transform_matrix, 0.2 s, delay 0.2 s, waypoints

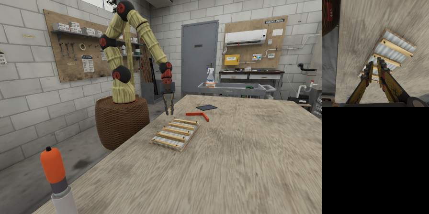R 406 -55 854, 21 -35 -91, 90 44 4, 13. Base. Camera 712 -817 1141, -41 86 -29, 91 42 -3
matrix: -0.386 0.897 0.213 0.406 0.828 0.439 -0.348 -0.055 -0.406 0.042 -0.913 0.854; gripper: 0.013
base: 0.000 0.000 0.000

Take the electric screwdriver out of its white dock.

matrix: -0.389 0.896 0.212 0.407 0.826 0.441 -0.350 -0.055 -0.407 0.039 -0.912 0.856
base: 0.001 0.000 0.000
